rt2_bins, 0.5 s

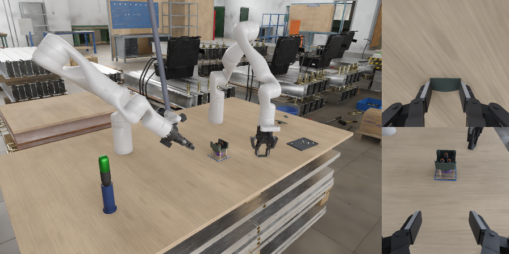R 403 -199 130, 0 74 -67, 100 0 0, 72. L 537 181 23, 1 -1 -100, -58 -82 0, 43. Camera 1218 -855 645, -71 59 -38, 64 77 1

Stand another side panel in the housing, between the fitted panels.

0 131 123 145 126 142 116 159 127 127 156 123 129 121 154
